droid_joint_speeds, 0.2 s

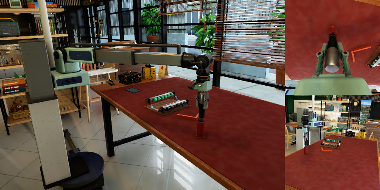R joints 62 90 267 267 0 -90 -74, 509 -882 186, 0 -1 -100, -20 98 0, 29. Torso joints 685. Base. Camera -264 -1641 593, 46 83 -31, 87 -50 -4

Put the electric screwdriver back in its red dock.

[0.00, -0.03, -0.001, -0.001, 0.00, 0.03, 0.00, 0.99, 0.000, 0.000, 0.000, 0.00]
